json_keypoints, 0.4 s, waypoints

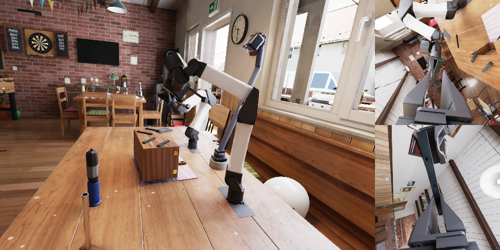R 287 -81 403, 46 68 57, -65 -18 74, 12. L 240 17 391, -8 -94 -32, 64 20 -74, 27. Camera 474 923 483, -28 -93 -24, -96 27 7
{"right": {"points": [232.2, -163.0, 334.3, 297.6, -78.0, 390.6, 276.6, -84.0, 414.6]}, "left": {"points": [249.4, 130.2, 429.4, 254.7, 21.6, 373.4, 224.7, 12.4, 407.9]}}

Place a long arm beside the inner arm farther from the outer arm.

{"right": {"points": [232.4, -163.2, 334.5, 294.6, -79.1, 394.5, 280.1, -83.2, 411.1]}, "left": {"points": [250.3, 112.4, 425.4, 255.5, 5.3, 366.8, 224.8, -4.5, 400.5]}}
